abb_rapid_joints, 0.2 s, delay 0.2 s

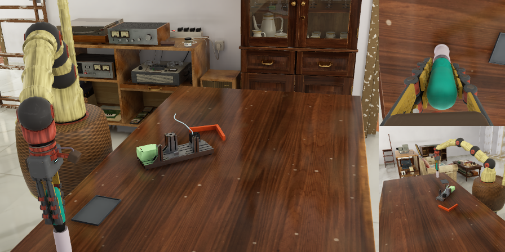R joints 61 55 1 52 1 71 109, 430 -701 151, 3 0 -100, -16 99 0, 36. Torso joints 134. Base. Camera 1085 -1554 809, -29 87 -39, 95 29 -4
MoveAbsJ [61.0,54.6,1.5,52.3,1.3,70.6,109.1], vmax, fine, tool0;
g_MoveTo 35.6;
Set_torso [134.5];
Set_base [0.0,0.0,0.0];

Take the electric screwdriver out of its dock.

MoveAbsJ [61.0,53.4,-1.0,49.5,1.3,76.9,109.2], vmax, fine, tool0;
g_MoveTo 26.0;
